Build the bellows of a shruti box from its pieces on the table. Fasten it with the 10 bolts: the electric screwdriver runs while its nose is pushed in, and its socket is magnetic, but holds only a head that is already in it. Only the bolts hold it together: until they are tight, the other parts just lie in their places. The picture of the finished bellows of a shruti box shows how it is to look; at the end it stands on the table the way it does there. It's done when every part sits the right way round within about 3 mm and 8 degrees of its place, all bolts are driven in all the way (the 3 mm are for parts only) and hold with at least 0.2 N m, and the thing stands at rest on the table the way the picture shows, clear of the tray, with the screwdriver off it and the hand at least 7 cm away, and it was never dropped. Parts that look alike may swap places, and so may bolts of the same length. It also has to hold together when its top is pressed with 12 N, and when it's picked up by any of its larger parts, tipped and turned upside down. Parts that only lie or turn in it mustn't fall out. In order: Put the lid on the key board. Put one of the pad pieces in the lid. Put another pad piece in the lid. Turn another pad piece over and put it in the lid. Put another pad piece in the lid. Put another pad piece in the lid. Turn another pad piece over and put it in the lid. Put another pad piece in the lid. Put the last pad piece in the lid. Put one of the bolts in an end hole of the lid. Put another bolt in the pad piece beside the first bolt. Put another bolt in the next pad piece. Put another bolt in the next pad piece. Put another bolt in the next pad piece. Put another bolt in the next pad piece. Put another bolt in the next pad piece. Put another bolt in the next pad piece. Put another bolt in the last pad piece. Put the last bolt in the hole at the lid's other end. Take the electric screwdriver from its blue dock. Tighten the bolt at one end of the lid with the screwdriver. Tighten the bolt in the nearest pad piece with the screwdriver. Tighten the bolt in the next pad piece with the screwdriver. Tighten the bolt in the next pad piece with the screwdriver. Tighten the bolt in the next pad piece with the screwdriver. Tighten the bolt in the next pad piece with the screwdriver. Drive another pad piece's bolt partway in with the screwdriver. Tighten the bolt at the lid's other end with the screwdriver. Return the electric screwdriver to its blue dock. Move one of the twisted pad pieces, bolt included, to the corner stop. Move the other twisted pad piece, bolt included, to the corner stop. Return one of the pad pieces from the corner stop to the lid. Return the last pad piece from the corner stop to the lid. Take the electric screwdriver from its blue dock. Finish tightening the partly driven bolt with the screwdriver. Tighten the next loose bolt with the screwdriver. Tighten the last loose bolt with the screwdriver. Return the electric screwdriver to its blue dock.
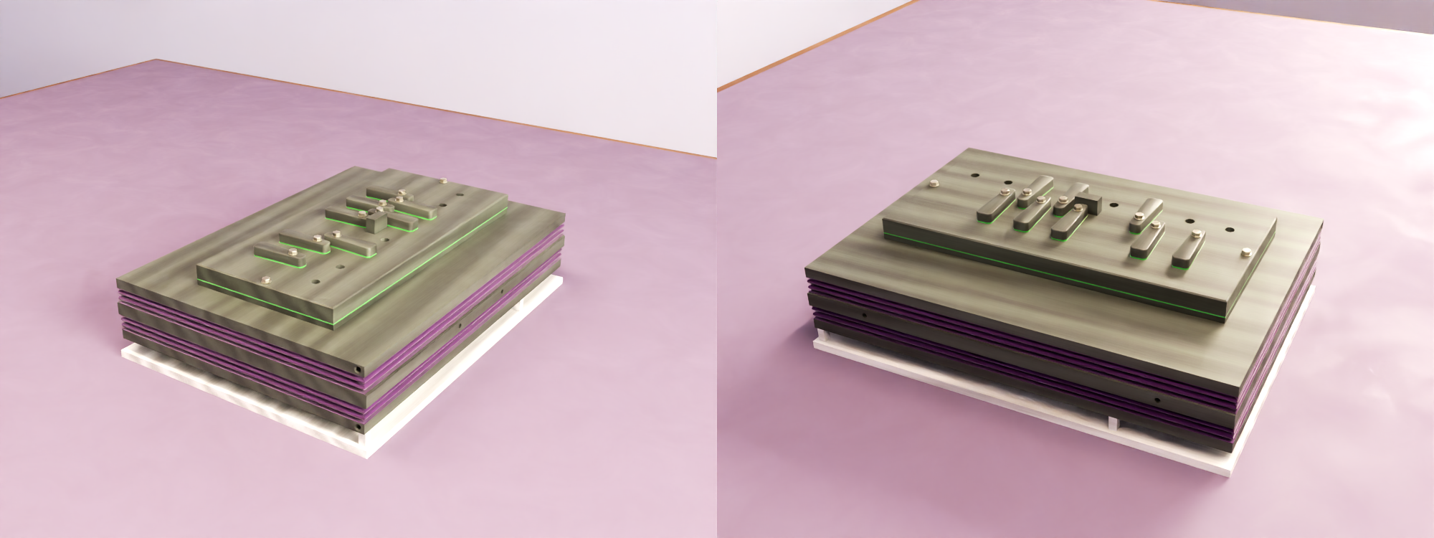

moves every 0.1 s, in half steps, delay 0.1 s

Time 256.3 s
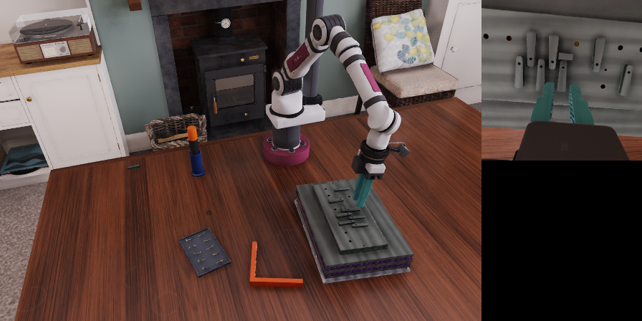C536 R570685444488599499489500599017

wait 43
R494496501500504500500
R486494500498508500500
R465492499498516500500
R443490501500524500504
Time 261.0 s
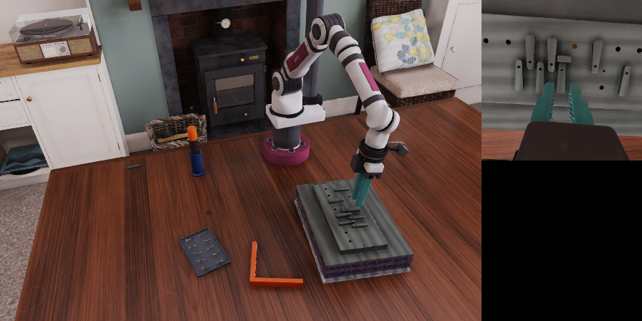C536 R568684445488599498493501600017

R422490504500534498500
R404494509498542498500
R399494512498546500497
R399496514500548500500
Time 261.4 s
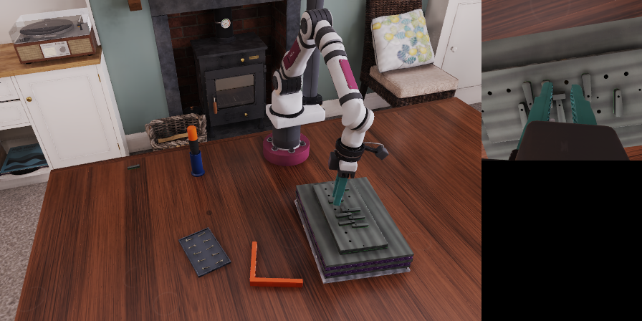C536 R547682446490600500525502597021

R397498514500548500500
R395498516498546502500
R396498518498546502500
R398500518498546502500
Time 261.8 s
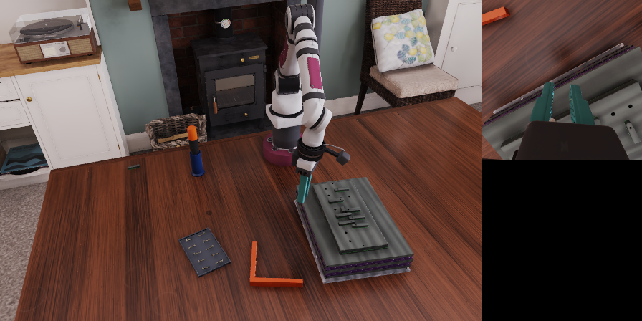C536 R527682449492600502553502585018

R398502522498544502500
R399502528498544502500
R400502534498544500504
R401504538500544500500
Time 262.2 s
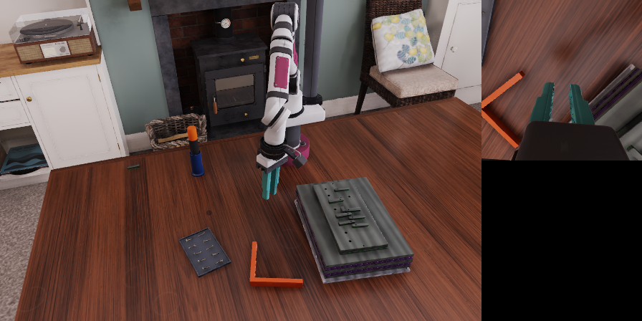C536 R502682455494600503581503559018

R403504537500542502500
R403504537498542502500
R401506540498544502500
R400508544500544502500
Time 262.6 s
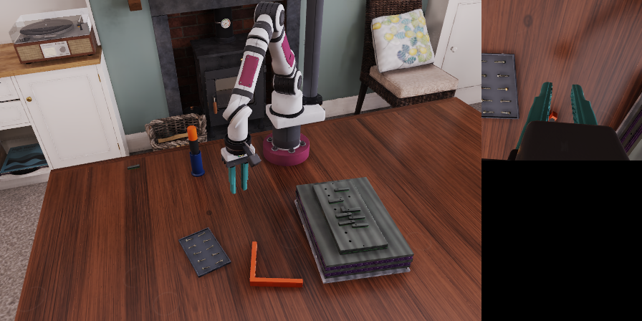C536 R484683462496600504594502534022

R402510548500542502500
R404510549499542504503
R407510553499542504500
R409510555500540502500
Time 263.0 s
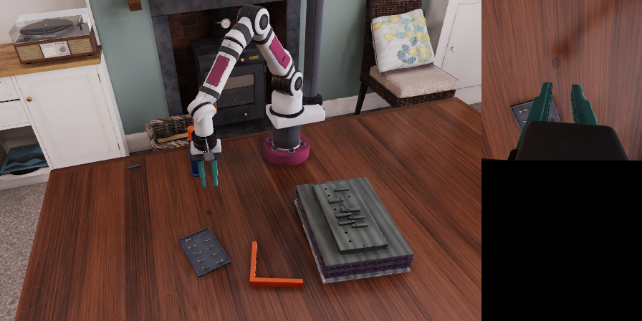C536 R463685473497600504600503502023

R410514557500540502496
R410518559498542502500
R412518560498542502500
R413516562500542502500
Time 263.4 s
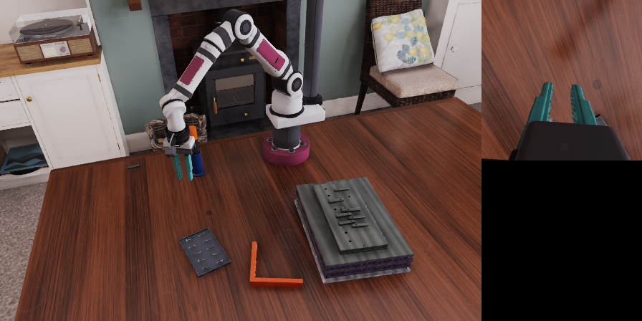C536 R444689485499600503596502471021

R415514564501540504500
R417516567501540504500
R418518573498542502500
R421520577498542502504
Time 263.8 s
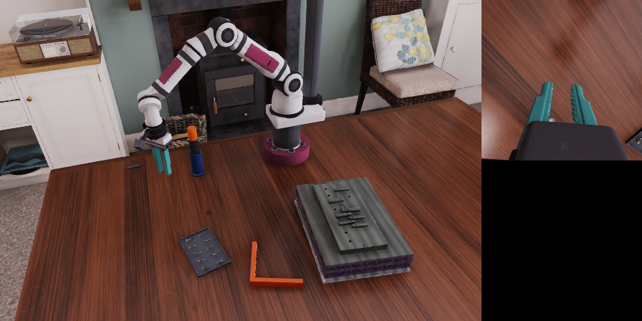C536 R424692502500600502580501440021

R425520576500540502500
R431520576500540502500
R433524577499542504497
R432526581499542504500
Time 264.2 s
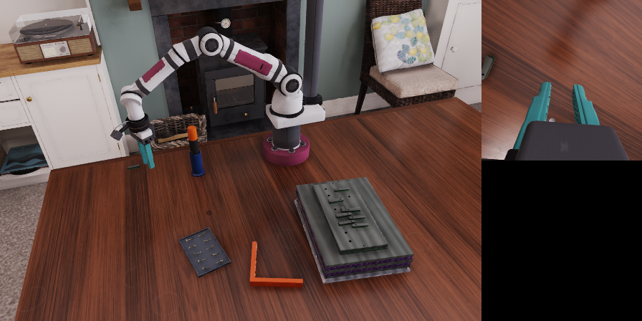C536 R410696516501600501561501421025

R437526579500540502500
R448526569500536502500
R459526551500526502500
R469524535500518502500
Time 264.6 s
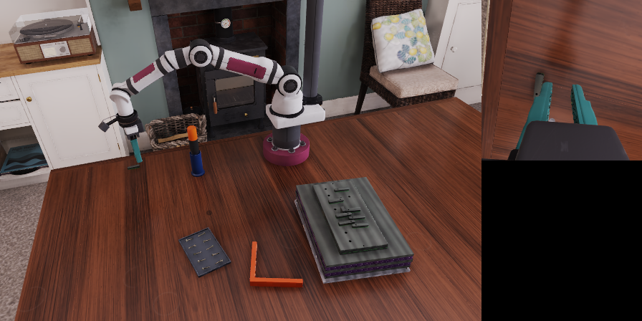C536 R398702532501600500537500407022

R481520519501510504500
R491514507500504502500
R496508501
hold
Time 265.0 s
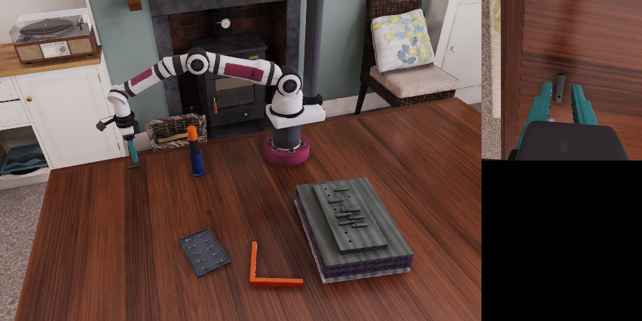C536 R395706535500600500531500405022

hold
hold
R500500500
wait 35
R500504500
R500508498
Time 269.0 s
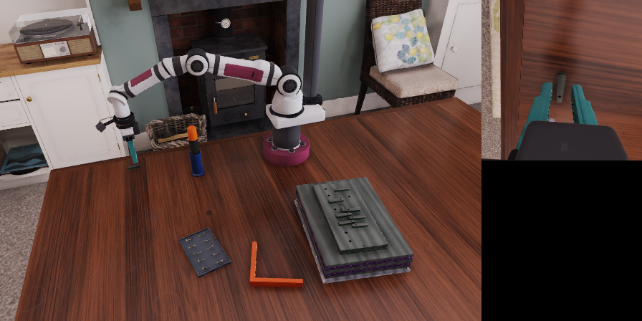C536 R395706535500600500531500405022

R500510500500502500500
R502514500
R502520502
R502524502
